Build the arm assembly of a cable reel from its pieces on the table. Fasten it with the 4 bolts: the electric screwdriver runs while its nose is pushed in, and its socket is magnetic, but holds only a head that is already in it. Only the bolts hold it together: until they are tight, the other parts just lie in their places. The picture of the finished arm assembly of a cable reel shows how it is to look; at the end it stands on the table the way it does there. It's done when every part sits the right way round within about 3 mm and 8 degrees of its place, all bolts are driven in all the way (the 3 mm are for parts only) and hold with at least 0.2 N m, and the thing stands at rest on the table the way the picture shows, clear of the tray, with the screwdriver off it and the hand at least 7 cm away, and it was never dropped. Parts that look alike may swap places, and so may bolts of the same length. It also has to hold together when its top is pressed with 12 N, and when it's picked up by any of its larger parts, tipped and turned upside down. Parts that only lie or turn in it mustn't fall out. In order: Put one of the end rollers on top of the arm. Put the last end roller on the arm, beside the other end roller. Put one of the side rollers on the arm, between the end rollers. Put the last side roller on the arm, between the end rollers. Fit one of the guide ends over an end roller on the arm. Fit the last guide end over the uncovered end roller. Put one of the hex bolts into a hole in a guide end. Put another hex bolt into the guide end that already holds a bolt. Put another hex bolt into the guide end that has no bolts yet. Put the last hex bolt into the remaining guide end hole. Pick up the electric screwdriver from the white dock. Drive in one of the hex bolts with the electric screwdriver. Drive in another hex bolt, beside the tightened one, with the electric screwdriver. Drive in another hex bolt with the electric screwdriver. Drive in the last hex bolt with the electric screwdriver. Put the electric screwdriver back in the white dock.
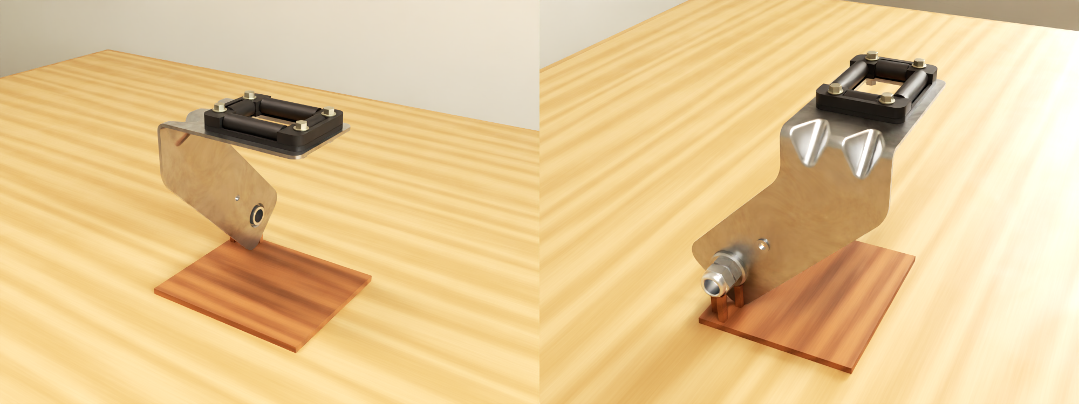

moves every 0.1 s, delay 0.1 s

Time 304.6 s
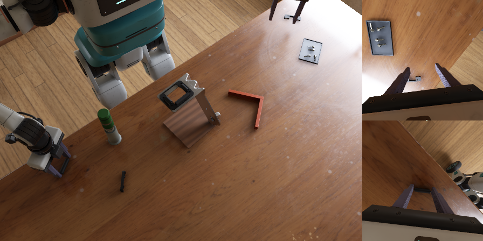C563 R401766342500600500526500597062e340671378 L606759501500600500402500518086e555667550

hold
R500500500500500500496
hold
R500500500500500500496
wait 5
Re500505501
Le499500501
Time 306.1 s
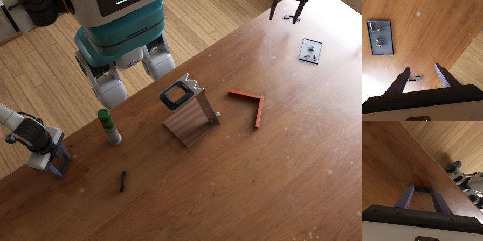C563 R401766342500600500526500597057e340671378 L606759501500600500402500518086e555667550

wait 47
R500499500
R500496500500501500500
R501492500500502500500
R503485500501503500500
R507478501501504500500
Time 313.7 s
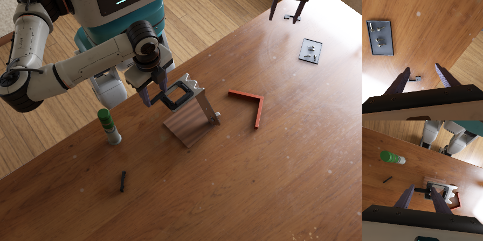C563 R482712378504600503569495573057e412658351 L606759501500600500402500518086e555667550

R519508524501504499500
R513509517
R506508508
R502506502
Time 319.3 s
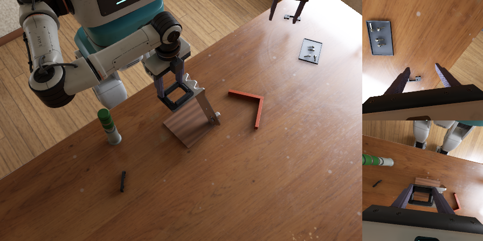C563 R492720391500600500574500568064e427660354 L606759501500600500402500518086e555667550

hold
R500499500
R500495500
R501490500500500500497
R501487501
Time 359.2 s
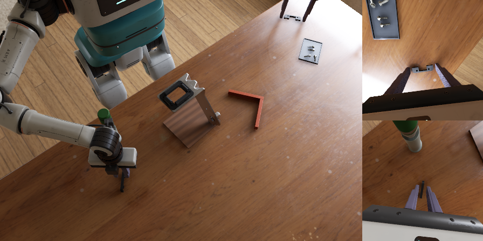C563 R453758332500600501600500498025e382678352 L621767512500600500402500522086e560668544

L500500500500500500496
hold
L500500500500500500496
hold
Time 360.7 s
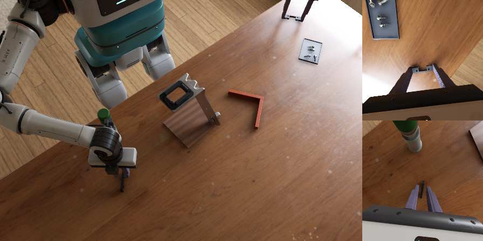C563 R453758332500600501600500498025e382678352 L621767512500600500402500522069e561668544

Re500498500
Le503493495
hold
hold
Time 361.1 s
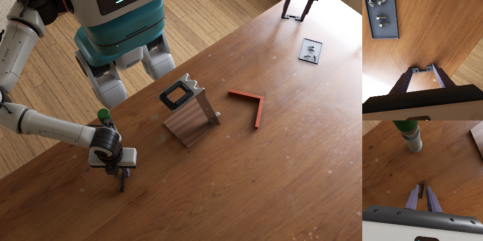C563 R453759332500600501600500498025e382678352 L621767512500600500402500522069e562665542

hold
hold
hold
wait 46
L500497500
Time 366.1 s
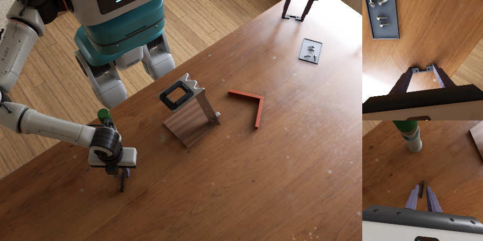C563 R453758332500600501600500498025e382677352 L621767512500600500402500522069e562664542

L500493499500501500500
L498487498500502500500
L495482495500503500500
L488480487499504500500
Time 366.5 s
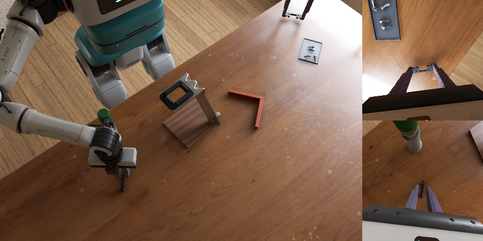C563 R453758332500600501600500498025e382677352 L620763511500600500403500524069e561663543

L480481480499504499500
L473482473500504500500
L468483468500505500500
L466484467499505500500
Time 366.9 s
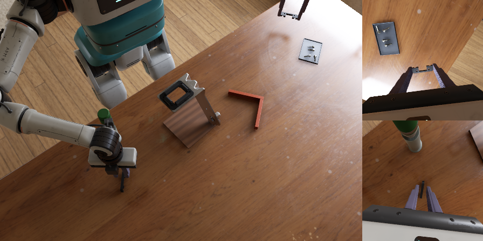C563 R453758332500600501600500498025e382677352 L611754501501600499405502530069e557660547

L466484468499505500500
L468483468499504501500e499502501
L468484467499504501500
L468484467499505500500
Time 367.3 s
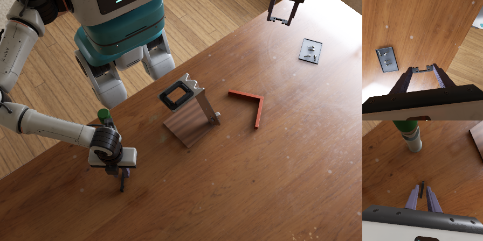C563 R453758332500600501600500498025e382677352 L596747487502600498407502536069e555658549

L467483467500505500500
L467483466500504500500
L467484466499504500500
L466485467499505500500
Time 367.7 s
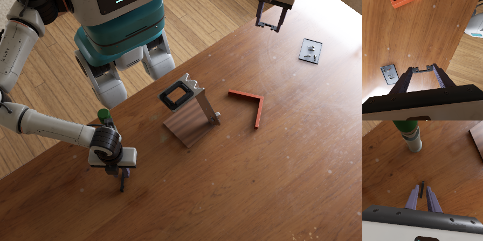C563 R453758332500600501600500498025e382677352 L582739472503600498410504543069e559660546

L466484467500505500500
L468484467500505500500
L469484467499505501500
L469483467499504501500e520512464
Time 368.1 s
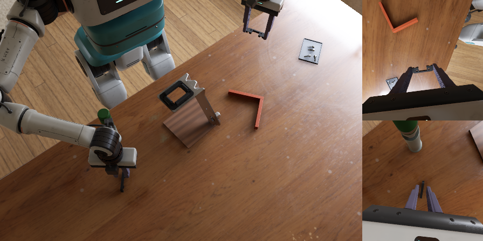C563 R453758332500600501600500498025e382677352 L567732458504600497413505550069e566666536

L468483467500504500500
L467484467500505499500e518509452
Re499501500 L467484467500505499500
L468483467499504500500e512505446
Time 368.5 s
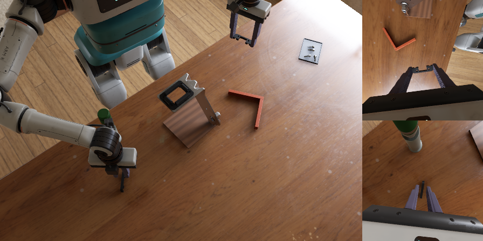C563 R453758332500600501600500498025e382676352 L553725443504600496417505555069e575671518

L469483468499504500500
L469482467499505500500e503492445
L468484466500505500500e499483446
L469483466500505500500e495475450
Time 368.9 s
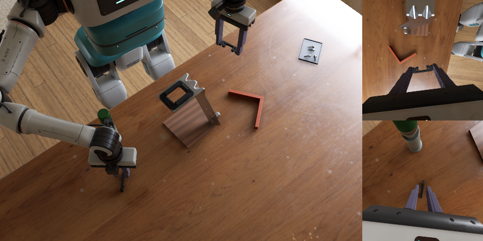C563 R453758332500600501600500498025e382678352 L539717428505600496421506561069e578671493

Re500500500 L467484467499505500500e491471454
L467487468499504500500e487476455
L467488467499504500500e483480456
L466492466499505500500e481479458
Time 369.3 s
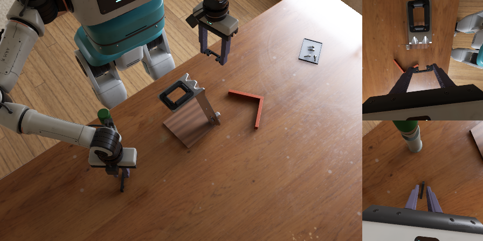C563 R453759332500600501600500498025e382678352 L525711414505600495425507566069e575660471

L466500466499505499500
L468506466499504499500
L469510468499504500500
L475510474498504500500
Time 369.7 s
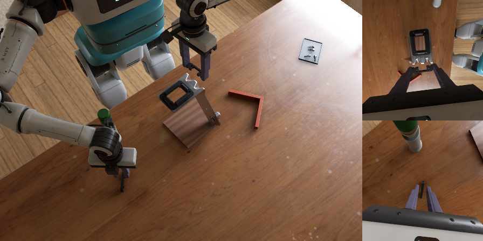C563 R453758332500600501600500498025e382677352 L511711399506600495430508571069e565654451

L483511482
L491510490499501501500
L497508496
L499504499
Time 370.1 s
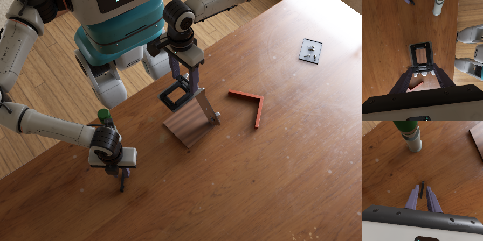C563 R453758332500600501600500498025e382677352 L504715392506600494432509573069e558656443

hold
hold
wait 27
L500502500500501500500
L501504500
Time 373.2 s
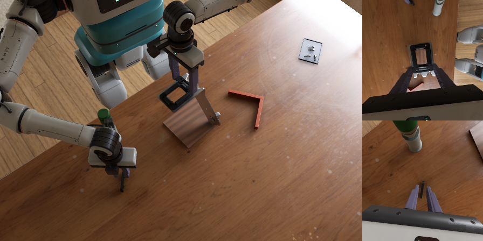C563 R453758332500600501600500498025e382677352 L504716392506600493432509573069e558657443

L501505500
L500505500
L500504500
hold
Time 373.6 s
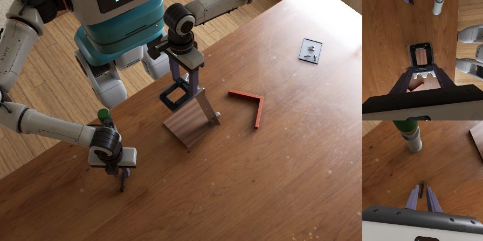C563 R453758332500600501600500498025e382677352 L504718392506600493433509574069e559658443

L500502500502501501500
L499502499504501503500
L499502499504500504500
L500503499504500503500
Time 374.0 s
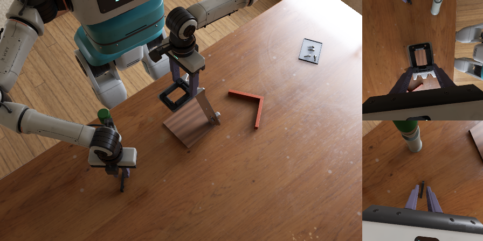C563 R453758332500600501600500498025e382677352 L504719391503600497433504574069e558659442

L500504500503500502500
L500505500
hold
hold
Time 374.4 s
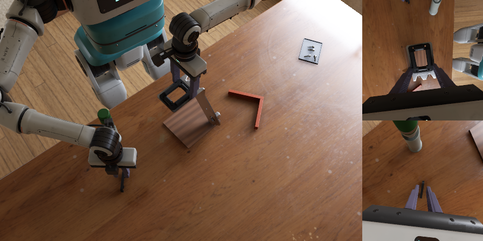C563 R453758332500600501600500498025e382677352 L504721391500600500433500574069e558661442

hold
hold
hold
hold
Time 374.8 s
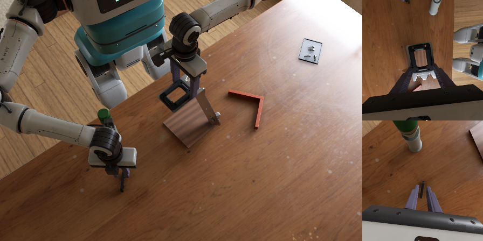C563 R453758332500600501600500498025e382677352 L504721391500600500433500574069e558661442

hold
hold
L500501500500500500514
L500501500500500500507
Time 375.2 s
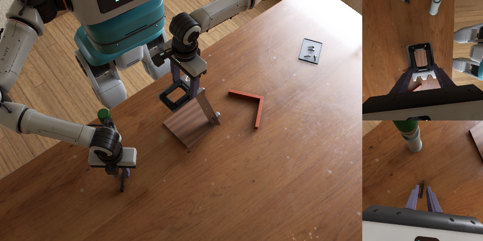C563 R453758332500600501600500498025e382677352 L504721391500600500433500574069e558661442

hold
hold
L500499500500500500496
L500496501
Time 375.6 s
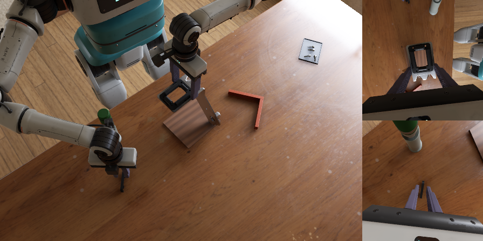C563 R453758332500600501600500498025e382677352 L504721391500600500433500574076e558661442

L500492500
L500488500
L500486500
L500491501500500500497
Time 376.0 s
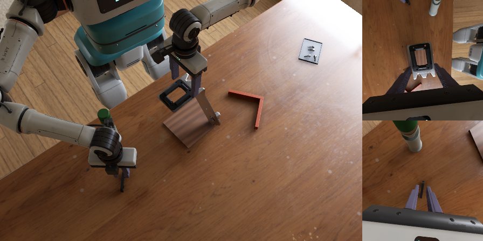C563 R453758332500600501600500498025e382677352 L504717391500600500433500574079e558659442

L500497501
hold
L500500500500500500507
hold
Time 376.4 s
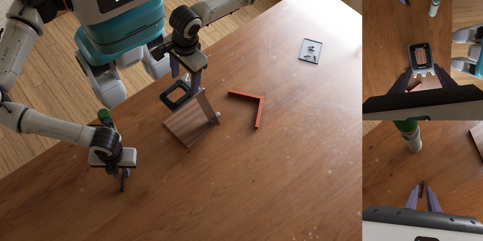C563 R453758332500600501600500498025e382677352 L504715392500600500433500574076e558658442

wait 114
R500501500
R500504501
R500508501
R500512501
R500513501
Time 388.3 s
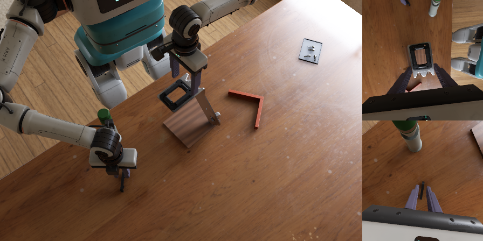C563 R453761333500600501600500498025e382678352 L504715392500600500433500574076e558658442

R500512501
R500509500
R500506500
R500503500500500499496
